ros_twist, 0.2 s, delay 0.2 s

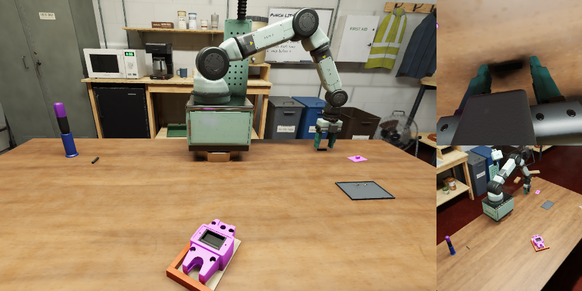R -15 497 794, -1 -1 -100, 2 -100 1, 58. Camera 877 -56 1187, -91 6 -41, 5 100 3

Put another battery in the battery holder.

twist: {linear: {x: 0.000, y: 0.000, z: -0.015}, angular: {x: 0.00, y: 0.00, z: 0.00}}
gripper: {position: 0.058}
